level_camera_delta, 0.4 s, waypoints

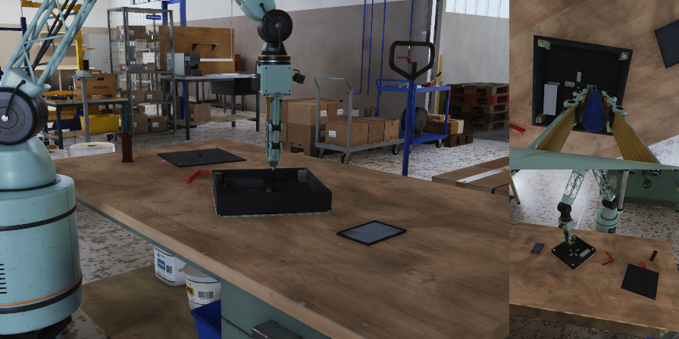R 54 261 1400, 0 100 1, 13 1 -99, 31. Base. Camera 419, 0 22 98, 100 0 0

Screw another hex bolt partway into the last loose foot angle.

R500498500500500500490
